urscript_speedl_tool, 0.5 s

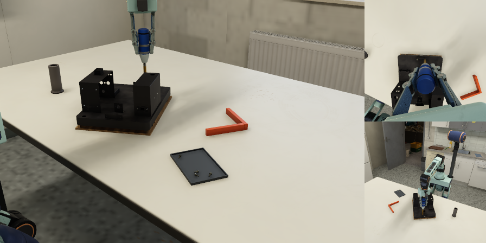R -132 329 1313, 0 100 0, 99 0 13, 36. Base. Camera 514, 0 42 91, 100 0 0

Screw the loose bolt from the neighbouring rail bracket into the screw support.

speedl(in_tool([0.002, -0.005, 0.000, 0.01, 0.01, -1.74]), a=5)
rq_move(253)
set_base([0.000, 0.000, 0.000])
